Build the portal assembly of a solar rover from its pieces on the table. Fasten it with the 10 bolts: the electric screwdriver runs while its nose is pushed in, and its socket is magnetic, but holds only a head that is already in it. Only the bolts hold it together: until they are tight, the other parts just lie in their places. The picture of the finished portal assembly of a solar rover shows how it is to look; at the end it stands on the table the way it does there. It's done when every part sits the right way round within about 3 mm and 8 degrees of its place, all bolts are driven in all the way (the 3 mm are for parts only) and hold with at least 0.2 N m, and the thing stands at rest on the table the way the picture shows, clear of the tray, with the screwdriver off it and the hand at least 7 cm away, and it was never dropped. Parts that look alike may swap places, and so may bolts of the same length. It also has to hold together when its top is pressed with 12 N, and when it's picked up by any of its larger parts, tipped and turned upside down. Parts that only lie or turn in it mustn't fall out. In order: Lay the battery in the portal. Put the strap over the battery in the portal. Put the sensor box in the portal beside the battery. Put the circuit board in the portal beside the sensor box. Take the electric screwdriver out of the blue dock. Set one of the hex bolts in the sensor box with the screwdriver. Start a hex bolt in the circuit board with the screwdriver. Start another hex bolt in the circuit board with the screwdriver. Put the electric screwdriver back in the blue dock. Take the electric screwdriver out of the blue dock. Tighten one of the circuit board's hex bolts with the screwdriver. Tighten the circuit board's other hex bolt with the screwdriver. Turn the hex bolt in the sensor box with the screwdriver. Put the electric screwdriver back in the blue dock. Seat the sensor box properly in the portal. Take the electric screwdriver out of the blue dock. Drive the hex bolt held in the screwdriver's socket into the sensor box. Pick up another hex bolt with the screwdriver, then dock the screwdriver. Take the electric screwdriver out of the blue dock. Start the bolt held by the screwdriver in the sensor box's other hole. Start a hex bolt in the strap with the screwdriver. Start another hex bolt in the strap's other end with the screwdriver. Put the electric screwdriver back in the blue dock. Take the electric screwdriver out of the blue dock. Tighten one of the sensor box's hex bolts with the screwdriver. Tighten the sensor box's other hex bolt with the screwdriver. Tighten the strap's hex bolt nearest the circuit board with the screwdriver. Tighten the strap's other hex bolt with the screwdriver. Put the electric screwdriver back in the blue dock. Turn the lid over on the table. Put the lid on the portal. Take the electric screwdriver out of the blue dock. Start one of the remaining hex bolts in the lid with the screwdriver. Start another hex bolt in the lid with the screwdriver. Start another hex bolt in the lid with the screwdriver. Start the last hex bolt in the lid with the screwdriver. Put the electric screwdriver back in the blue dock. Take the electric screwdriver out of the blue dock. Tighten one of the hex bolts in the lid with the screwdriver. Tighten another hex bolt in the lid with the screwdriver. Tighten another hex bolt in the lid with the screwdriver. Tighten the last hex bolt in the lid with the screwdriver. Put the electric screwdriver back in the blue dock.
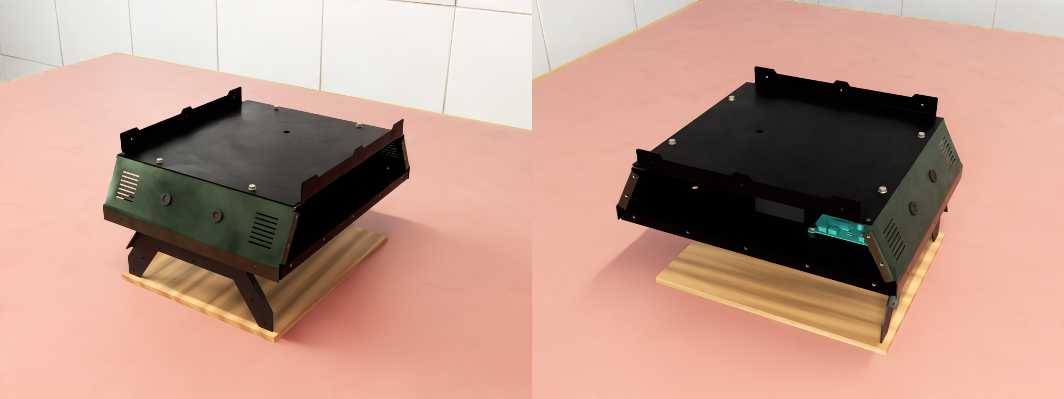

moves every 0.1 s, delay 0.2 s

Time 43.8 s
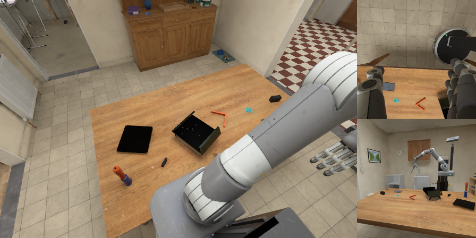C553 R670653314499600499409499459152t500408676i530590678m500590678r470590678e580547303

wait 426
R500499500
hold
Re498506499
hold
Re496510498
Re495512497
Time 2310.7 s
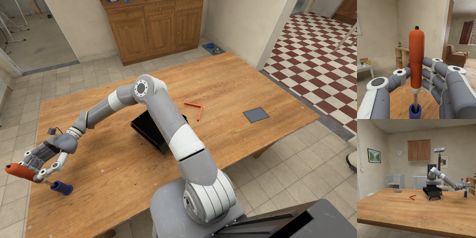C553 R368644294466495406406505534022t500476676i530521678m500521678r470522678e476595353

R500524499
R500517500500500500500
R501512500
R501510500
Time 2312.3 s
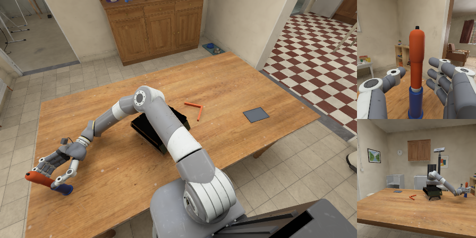C553 R368661294466495406406505534055t500460676i530538678m500538678r470538678e473607354

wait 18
R500496500
R500489500
R500478500
R500468500
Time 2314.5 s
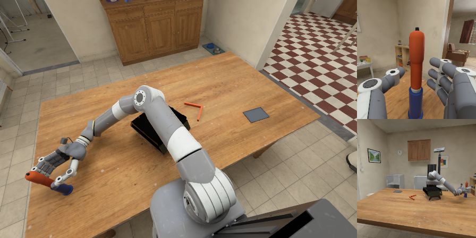C553 R368660294466495406406505534057t500459676i530539678m500539678r470539678e473607354

R500462499
R500458500
R501457500
R501457500
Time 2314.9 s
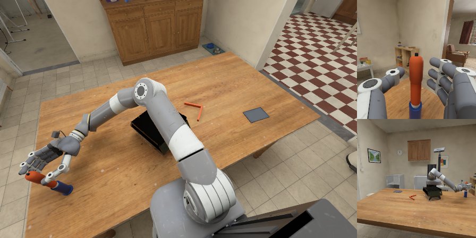C553 R368645294466495406406505534057t500459676i530539678m500539678r470539678e475598354

R501460500
R500466500
R499474501
R499482501
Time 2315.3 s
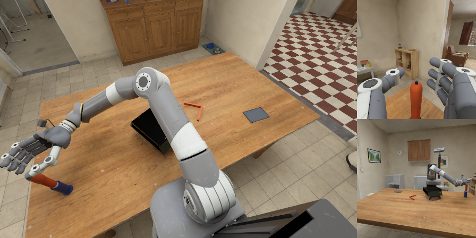C553 R368627294466496406406505534057t500459676i530539678m500539678r470539678e479586352

R500489501
R500496500
hold
hold
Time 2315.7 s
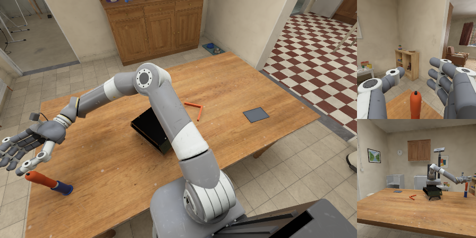C553 R368620294466495406406505534057t500459676i530539678m500539678r470539678e481581350

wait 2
Rt500493502i500506502m500506502r500510502
Rt500477505i500522504m500520504r500533503
Rt500462503i500533502m500539502r500562493
Rt500460499i500542498m500540498r500563484
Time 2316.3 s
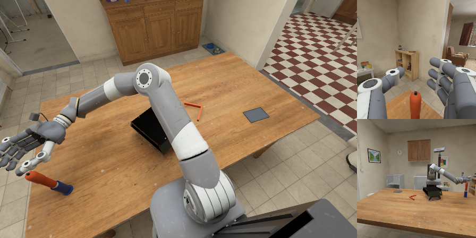C553 R368620294466495406406505534060t500458676i530541679m500541679r470542678e481581350

Rt500468495m500525497r500548478
Rt500482496i500517497m500515497r500522487
Rt500491497i500505498m500507498r500512490
Rr500506495
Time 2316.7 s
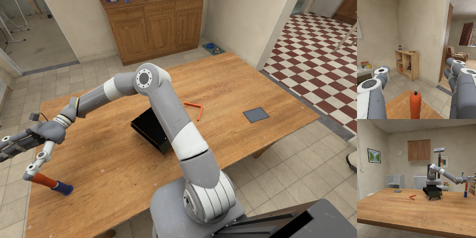C553 R368620294466495406406505534144t500416679i530585680m500584680r470612667e481581350

hold
hold
hold
hold
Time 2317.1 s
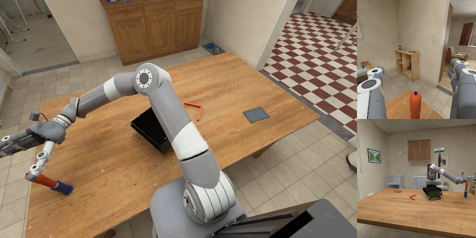C553 R368620294466495406406505534152t500408676i530590678m500590678r470625657e481581350

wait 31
R500499500501500499500t500505500i500495500m500495500
R500499500504500498500
R501499500508501497500t500512500i500488500m500488500
R501499500512502496500t500511500i500489500m500489500
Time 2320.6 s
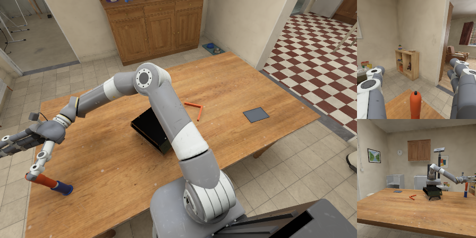C553 R368620294466497406406505534152t500410676i530587678m500587678r470625657e481581350

R501500500514502495500t500510500i500489500m500489500
R500500500516502494500t500507499i500489499m500489499
R500500500517503494500t500506499i500489499m500489499
R501499499517503494500t500506500i500489500m500489500
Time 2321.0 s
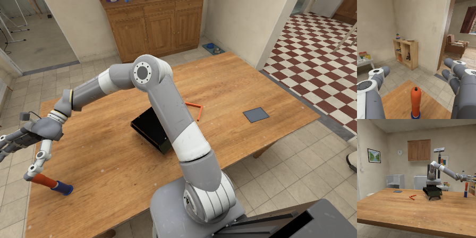C553 R368621294464516408407505537127t500423677i530573678m500573678r470625657e482570345

R501500499517502493500t500507500i500487500m500487500
R501500500518502492500t500509499i500487500m500487500
R500500500518502493500t500510500i500488500m500488500
R500500499517502493500t500510500i500488500m500488500
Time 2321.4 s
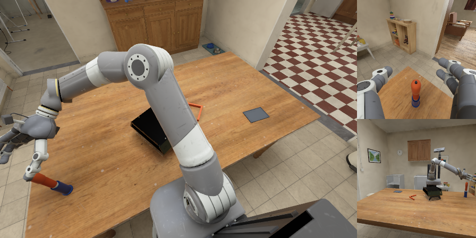C553 R368621295463543417409504542105t500430676i530558678m500558678r470625657e484557334

R499501499517503492500t500510500i500495500m500495500
R500501498517503492500t500510500i500495500m500495500
R500501498517502492500t500511500i500496500m500496500
R500501499517502492500t500510500
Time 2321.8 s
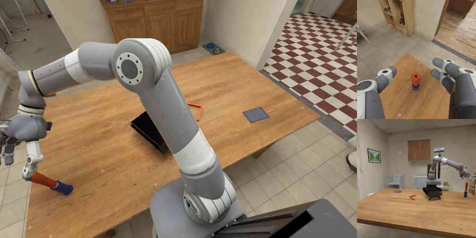C553 R368622295467567433412503547082t500441676i530546678m500546678r470625657e483547321

R499501499517502492500t500502500
R499501498516502492500t500509499i500491499m500491499r500497502
R499502499516503492500t500518497i500485497m500485497r500494505
R499502499517503491500t500524496i500483497m500483497r500493506
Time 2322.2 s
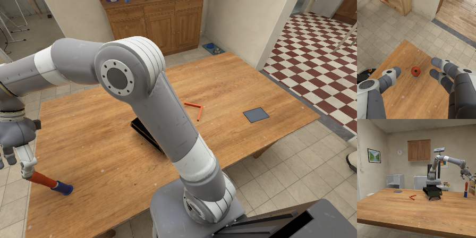C553 R368623295474585453414502550070t500449676i530542678m500543678r470624657e481542310

R499501498517502491500t500499500i500507501m500507501r500503497
R499502498516502491500t500491502
R500505498516502490500
R501507497515502490500
